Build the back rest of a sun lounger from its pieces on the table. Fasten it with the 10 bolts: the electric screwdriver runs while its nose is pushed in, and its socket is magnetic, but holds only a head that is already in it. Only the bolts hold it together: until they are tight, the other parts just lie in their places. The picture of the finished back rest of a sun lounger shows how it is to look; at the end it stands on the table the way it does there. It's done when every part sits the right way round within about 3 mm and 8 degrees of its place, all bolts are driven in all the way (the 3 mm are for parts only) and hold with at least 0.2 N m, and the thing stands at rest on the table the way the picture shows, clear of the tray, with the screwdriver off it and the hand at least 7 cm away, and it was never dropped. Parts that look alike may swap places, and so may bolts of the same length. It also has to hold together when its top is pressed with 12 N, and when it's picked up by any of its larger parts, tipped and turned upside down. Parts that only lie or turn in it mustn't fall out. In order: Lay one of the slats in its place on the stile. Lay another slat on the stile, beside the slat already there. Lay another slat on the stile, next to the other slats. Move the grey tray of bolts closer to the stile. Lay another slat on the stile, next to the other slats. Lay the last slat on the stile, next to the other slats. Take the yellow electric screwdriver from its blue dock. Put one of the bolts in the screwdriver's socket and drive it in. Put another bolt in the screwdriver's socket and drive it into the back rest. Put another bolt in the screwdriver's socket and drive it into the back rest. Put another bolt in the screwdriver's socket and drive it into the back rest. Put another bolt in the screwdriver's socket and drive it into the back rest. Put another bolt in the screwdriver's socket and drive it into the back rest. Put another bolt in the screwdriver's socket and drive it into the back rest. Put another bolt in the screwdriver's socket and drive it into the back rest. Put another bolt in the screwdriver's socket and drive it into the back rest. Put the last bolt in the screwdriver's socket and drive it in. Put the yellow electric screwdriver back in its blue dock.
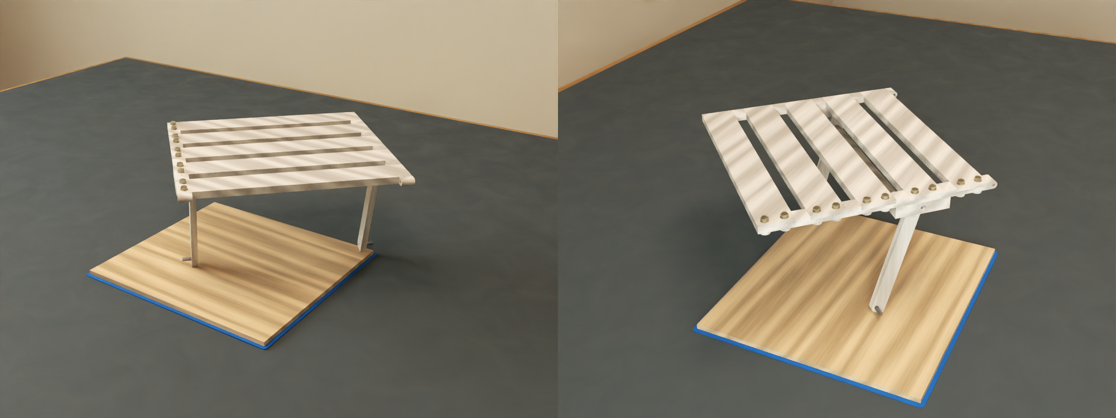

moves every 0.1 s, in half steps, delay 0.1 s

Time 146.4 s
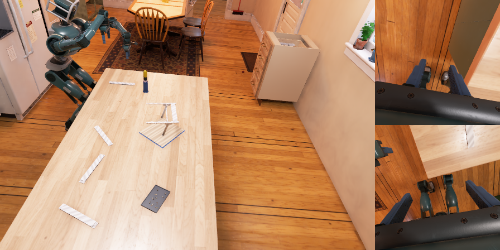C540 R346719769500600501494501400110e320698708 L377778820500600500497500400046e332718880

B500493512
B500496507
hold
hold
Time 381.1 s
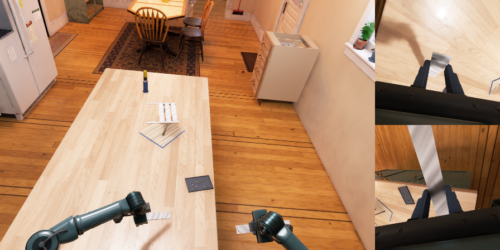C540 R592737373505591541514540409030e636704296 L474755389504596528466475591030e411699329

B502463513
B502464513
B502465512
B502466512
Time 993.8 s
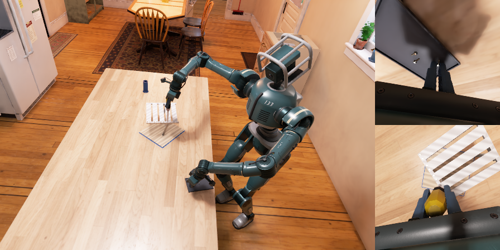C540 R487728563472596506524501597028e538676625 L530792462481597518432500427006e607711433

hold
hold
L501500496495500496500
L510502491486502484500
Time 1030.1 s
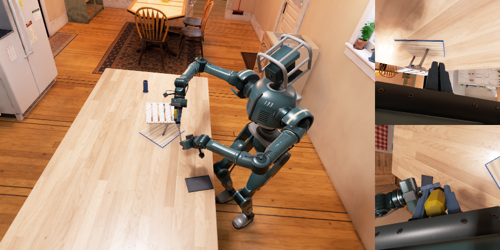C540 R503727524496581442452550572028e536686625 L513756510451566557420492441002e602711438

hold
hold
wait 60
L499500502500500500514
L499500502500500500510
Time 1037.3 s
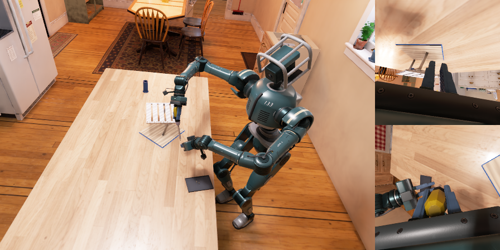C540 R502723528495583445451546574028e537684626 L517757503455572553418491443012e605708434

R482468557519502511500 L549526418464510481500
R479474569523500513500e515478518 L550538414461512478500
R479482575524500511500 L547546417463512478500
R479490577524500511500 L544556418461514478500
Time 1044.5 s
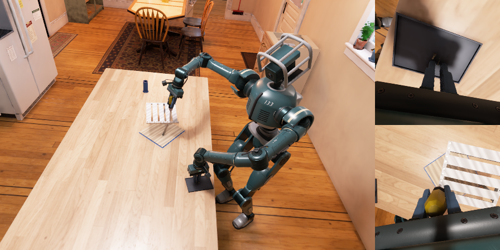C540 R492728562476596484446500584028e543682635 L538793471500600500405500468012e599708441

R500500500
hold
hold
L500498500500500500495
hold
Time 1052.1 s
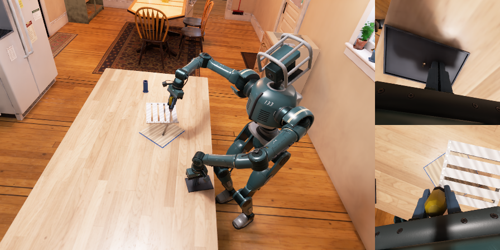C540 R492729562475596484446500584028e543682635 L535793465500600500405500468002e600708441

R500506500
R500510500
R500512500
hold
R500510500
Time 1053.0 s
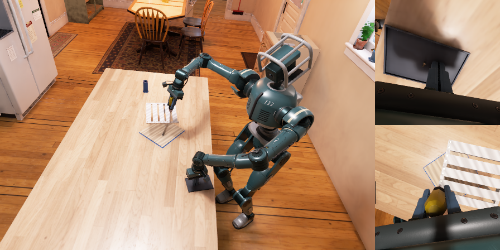C540 R492730562475596484446500584028e543682635 L536793465500600500405500468002e600709441

hold
hold
hold
hold
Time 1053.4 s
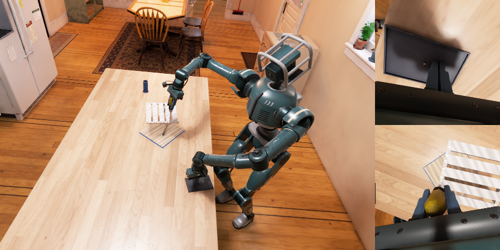C540 R492730562475596484446500584028e543682635 L536793465500600500405500468002e600709441

hold
hold
hold
hold
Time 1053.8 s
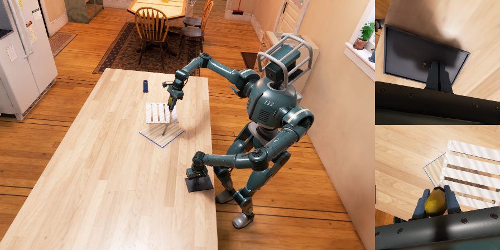C540 R492730562475596484446500584028e543682635 L536793465500600500405500468002e600709441

hold
hold
hold
hold
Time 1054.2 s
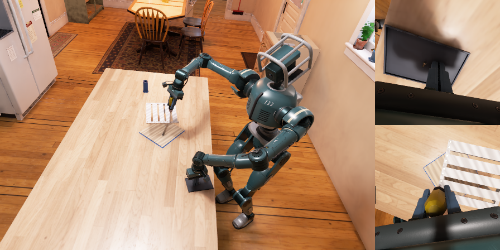C540 R492730562475596484446500584028e543683635 L536793465500600500405500468002e600709441

hold
hold
hold
hold
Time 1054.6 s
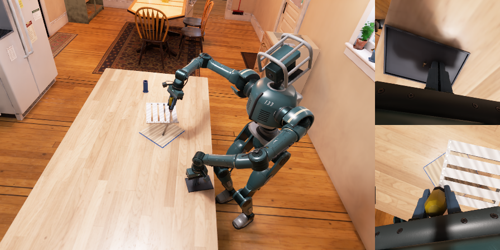C540 R492730562475596484446500584028e543683635 L536793465500600500405500468002e600709441

hold
hold
hold
hold
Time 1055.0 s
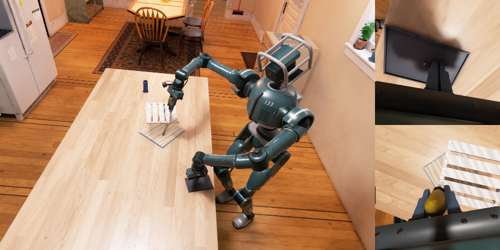C540 R492730562475596484446500584028e543683635 L536793465500600500405500468002e600709441

hold
hold
hold
hold
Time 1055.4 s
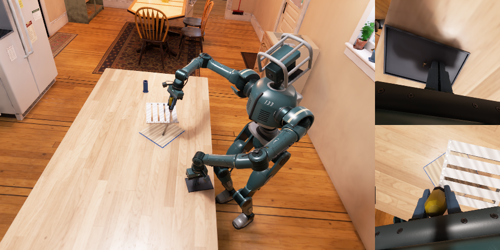C540 R492730562475596484446500584028e543683635 L536793465500600500405500468002e600709441

hold
hold
hold
hold
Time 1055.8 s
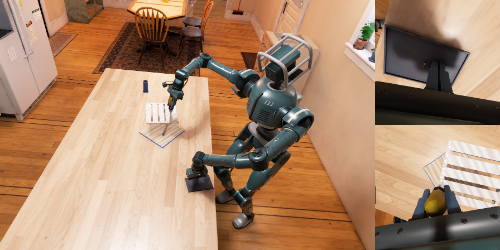C540 R492730562475596484446500584028e543683635 L536793465500600500405500468002e600709441

hold
hold
L500500500
L500496500
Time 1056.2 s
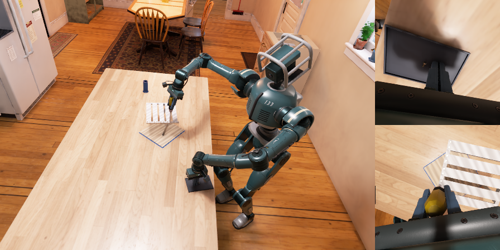C540 R492730562475596484446500584028e543683635 L536793465500600500405500468002e600709441

R500510500 L500488500
L497478501
L496470505504500501500
R499510502 L492464510511498504500
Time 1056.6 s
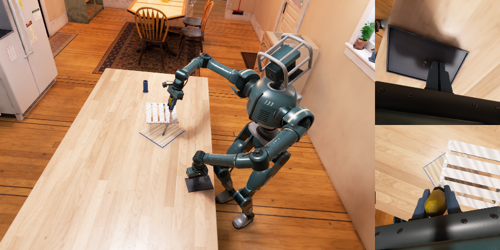C540 R492730562475596484446500584028e543683635 L535790465500600501405500468002e600706439

L489462517516496508500
R500510500 L484460526520496509500
R500510500 L481462536522496510500
L479468541522494510500
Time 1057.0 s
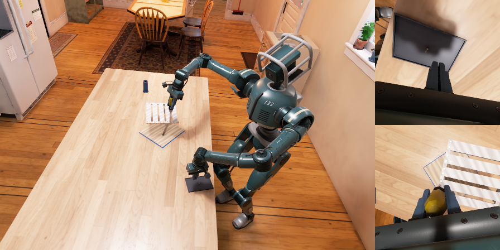C540 R492730562475596484446500584028e543683635 L533782469494599511406499466002e602704436

R500512500 L477472545522494510500
L477474545522496510500
L477474547520496509500
L476476549521496507500
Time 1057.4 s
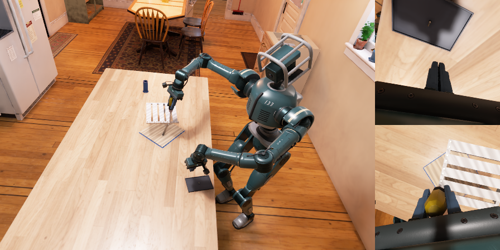C540 R492731562475596484446500584028e543683635 L528775480485595528408497462002e603706436

L476478549521496507500
R499512502 L476478549520496509500
L476478549520496509500
L476480549523496508500
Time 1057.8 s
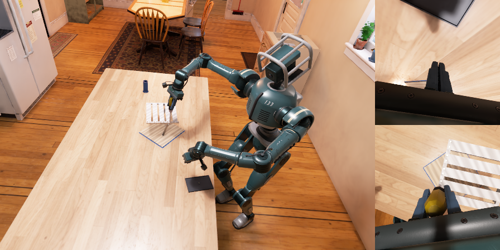C540 R492731562475596484446500584028e543683635 L523769490478588542409497458002e602708438

L474480548523496508500
R500510500 L474478548523496508500
L475476546523496508500
L477474541523496508500
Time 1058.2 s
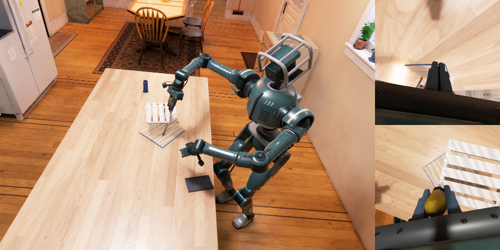C540 R492731562475596484446500584028e543683635 L517765501471578555411499455002e601712441

L481478536521496507500
L486482527517496506500
L493488514511498504500
hold
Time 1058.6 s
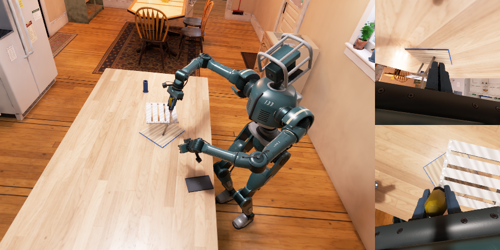C540 R492731562475596484446500584028e543683635 L513760508466568564412500453002e601715442

hold
hold
hold
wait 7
R504508499501500503500
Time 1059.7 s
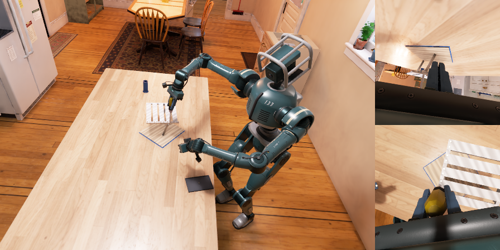C540 R492731562475596484446500584028e543683635 L513760508465567565412500453002e601715442

R513506494504500512500
R522504491510500520500
R530504487513500528500
R532508488514500531500
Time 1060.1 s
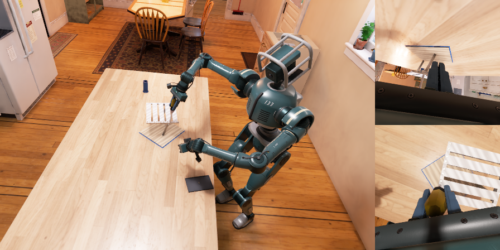C540 R496730560461591491447486584028e543683635 L513760508465567565412500453002e601715442

R532510488514500531500
R532510488513500530500
R532512488513500530500e485494476
R525504490510500520500 Le497496497
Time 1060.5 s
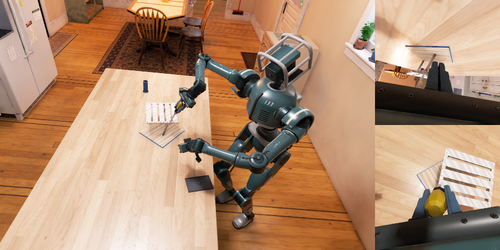C540 R503732557441581498453468582028e542683633 L513760508465567565412500453002e601715442

R517492493505500508500
R512482496
R510476495
R508478495
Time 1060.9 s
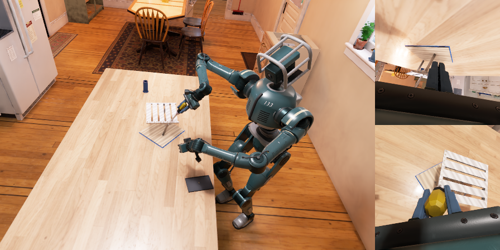C540 R507729556436577501455462581028e540680630 L513760508465567565412500453002e601715442

hold
R502498501499500502500
L499500502
hold
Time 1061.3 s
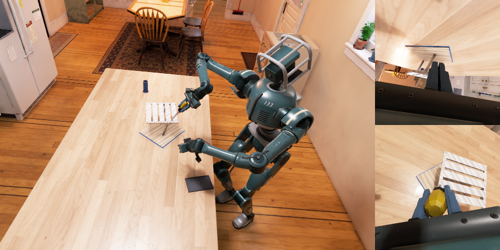C540 R507728556436577500455462581028e540680630 L513760508465567565412500453002e601715442

L500500500
hold
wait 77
R501494496497500497500
R502488490488500491500
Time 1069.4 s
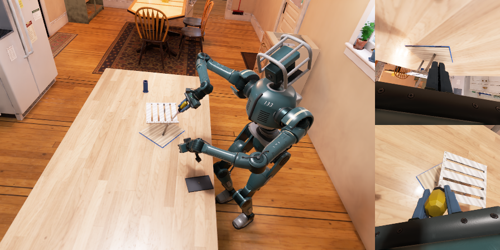C540 R507728555437577500455463581028e540680630 L513760508465567565412500453002e600715442

R498480476476502483500
R492474459463504474500
R485478441453506464500
R479486429448508456500
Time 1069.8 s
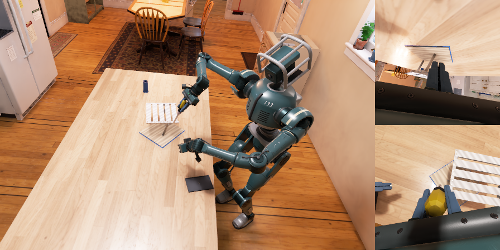C540 R506724547453586480453495588028e541680632 L513760508465567565412500453002e600715442

R478494424449508452500e487506483
R479502422451510448500
R488512432459508453500
R496522447471506462500
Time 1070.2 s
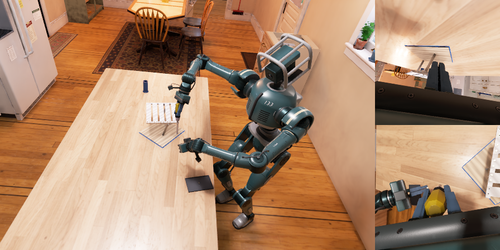C540 R502724531484586452466540585028e537683627 L513760508465567565412500453002e600715442

R502520465482504474500
R504516482491502488500
R503508492
R503502499498500499500
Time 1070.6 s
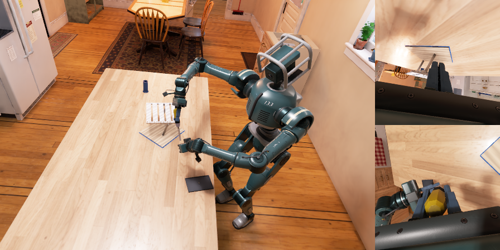C540 R502728526493583445473551581028e536686625 L513760508465567565412500453002e600715442

hold
hold
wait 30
L499498502
L497494503500504500500
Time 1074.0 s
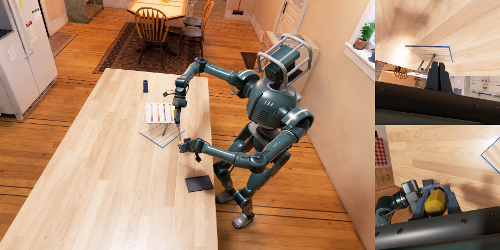C540 R503728526493583445473552581028e536686625 L513760508465567565412500453002e600715442

L495492507
L497490508498502499500
L499490504
L499492502
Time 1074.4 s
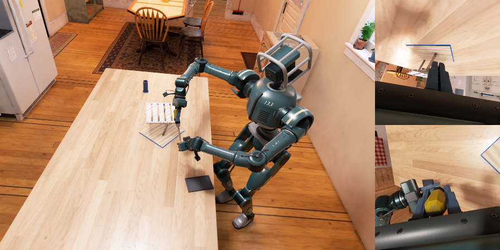C540 R503728526493583445473552581028e536686625 L512758509467568565411500454002e599713443

L499496502499500502500
L499496504498494506500
L497494503497486508500
L499496502497482509500
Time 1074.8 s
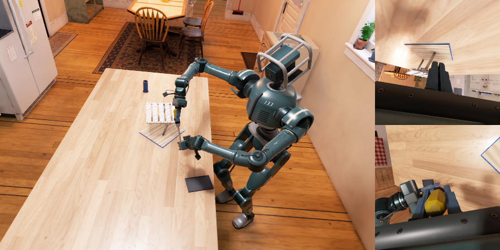C540 R502728526493583445473552581028e536686625 L512757510461568562413497450002e600712442

L499496502497484509500
L500498500498490506500
hold
hold
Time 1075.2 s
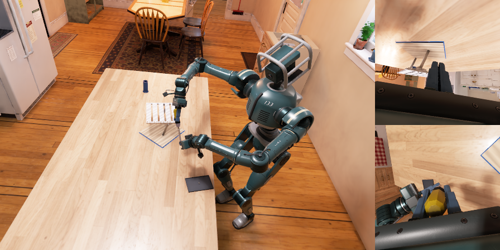C540 R503728526493583445473552581028e536686625 L512757510454567558418492443002e601710440

hold
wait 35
L500498500502500501514
L500500500500500500510
hold
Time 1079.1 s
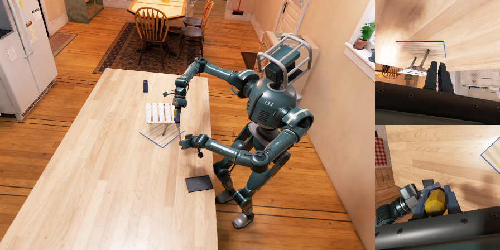C540 R503728526493583445473552581028e536686625 L512756510454567558418492443012e601710440

L500502500500500500500
hold
R500496500 L504500495
R499492504 L508500490501498498500
R497484509502500501500 L514500479502492490500
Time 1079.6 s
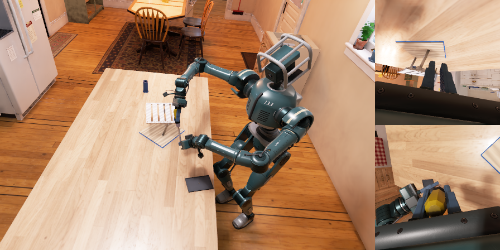C540 R503728526493583445473552581028e536686625 L512756509454567558418492443012e601710439

R493474519506500502500 L522500470505482481500
R492470529511500506500 L524502462508470471500
R491468542516500508500 L527506461510458459500
R492472552520500509500 L529510461511452453500
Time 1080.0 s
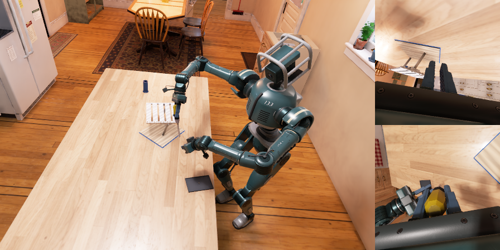C540 R501723531491586450472546584028e537684626 L517757502456572553429509430012e604707435

R494478559522500510500 L528512459509448450500
R496484564522500510500e518482521 L530518458509444452500
R495488566522500510500 L530520458507444456500e506474489
R497492567524500511500 L530522458505442457500
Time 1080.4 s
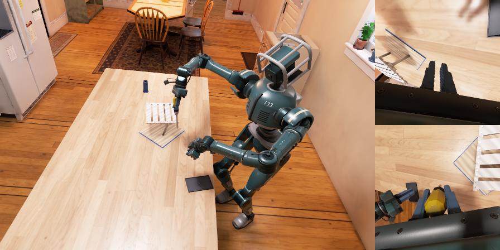C540 R499718546483593466468527591028e541680631 L524761492465584542477536410012e606700431

R499500568524502511500 L529522460504440459500
R498510565524502509500 L531528462503438461500
R497518554524500509500 L527528461500438464500
R497524537519500507500 L526532463500438466500
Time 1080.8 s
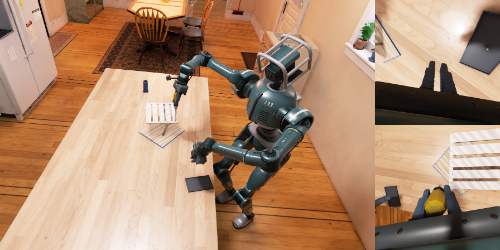C540 R499719559476595482468510594028e543680635 L530765485473591532524538411012e607697430

R498528523513500505500 L526532463497436467500
R500524511508500503500 L526532465496434469500
R499514504 L524534468495432473500
R500506500 L523538470492432474500
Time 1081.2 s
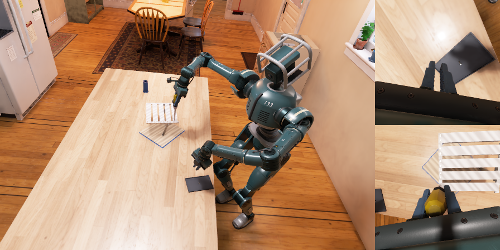C540 R498725563473596490467500595028e544681636 L536774476484597518576524439012e606696431

L521538471490432475500
L517540476488432479500e481498519
Re498500499 L515540482488434481500
L511538487488444485500e482510521
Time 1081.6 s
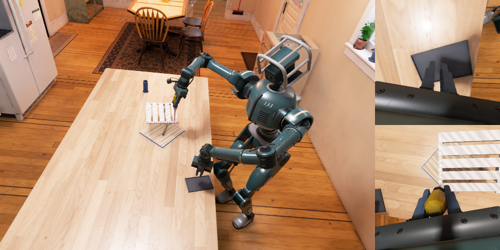C540 R498726563473596490467501595028e544683636 L540782471494600506597507478012e604696434

Re500492500 L507536492493458491500
L506534494494474494500
L499518497
L502512501500498500500
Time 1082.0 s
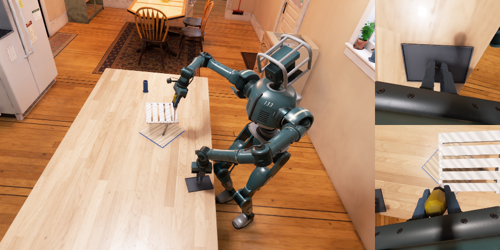C540 R498725563473596490467501595028e544681636 L541789469500600500600500505012e600698438

hold
L500500500500500500500
hold
hold
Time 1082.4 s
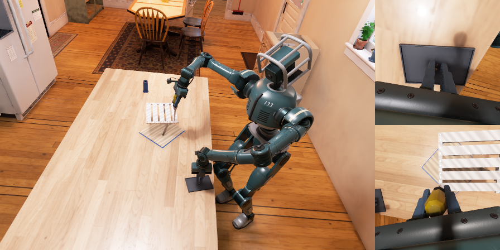C540 R498725563473596490467501595028e544682636 L541790470500600500600500506012e600699438

hold
hold
R500498500
hold
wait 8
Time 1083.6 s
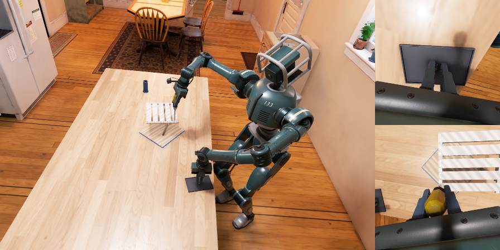C540 R498725563473596490467501595028e544682636 L541790470500600500600500506012e600699438

hold
hold
hold
hold
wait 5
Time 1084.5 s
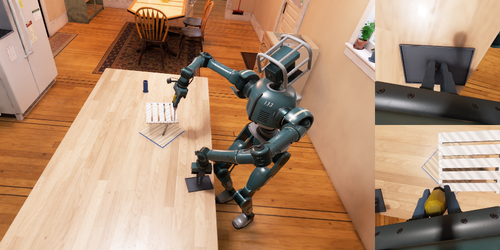C540 R498725563473596490467501595028e544682636 L541790470500600500600500506012e600699438

hold
hold
hold
hold
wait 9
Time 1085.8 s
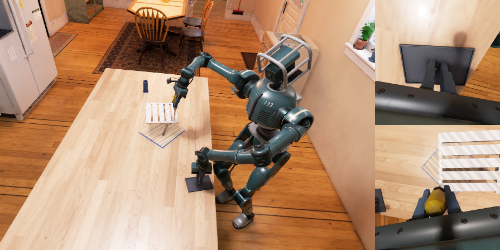C540 R498725563473596490467501595028e544682636 L541790470500600500600500506012e600699438

hold
hold
hold
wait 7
R500500500 L500502500
